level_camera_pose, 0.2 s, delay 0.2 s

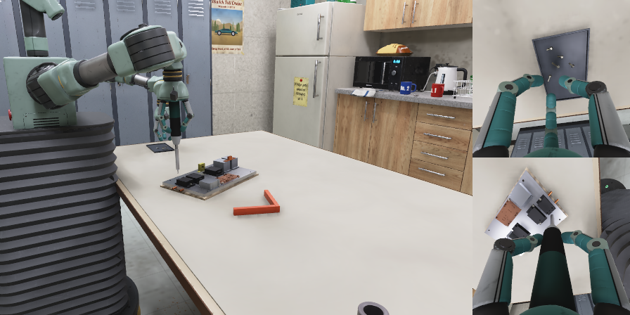R -192 219 1124, 2 100 3, -94 1 34, 26, tips 0 -22 145, 23 12 146, -11 10 144. L -337 369 1657, 0 100 0, -67 0 -75, 30, tips 0 23 147, 20 -11 147, -20 -12 146. Base. Camera 421, 0 27 96, 100 -1 0
R452555531502600503406501534026t500500500i500500500m500500500 L416592664500600500433500425030t500500500i500500500m500500500 B500500500

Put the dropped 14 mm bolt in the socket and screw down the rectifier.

R452559531502600503406501534011t501529484i463477473m531481473 L416593664500600500433500425030m499500501
